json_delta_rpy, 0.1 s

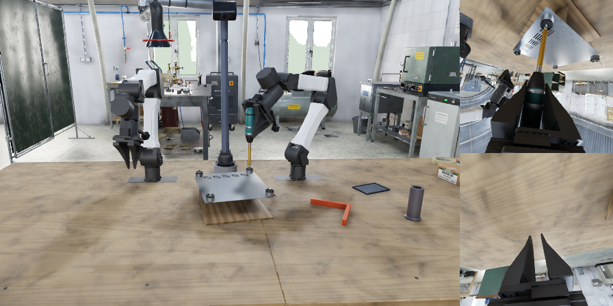R 306 -322 139, 37 -3 -93, 9 100 0, 18. L 216 85 222, 47 -64 -61, 81 59 0, 33. Camera 1451 -45 502, -96 4 -27, 4 100 0

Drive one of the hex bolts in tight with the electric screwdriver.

{"left": {"position": {"x": -0.2, "y": 0.3, "z": -1.6}, "rotation": {"roll": 0.2, "pitch": 0.1, "yaw": 0.0}, "grip": 0.30}}
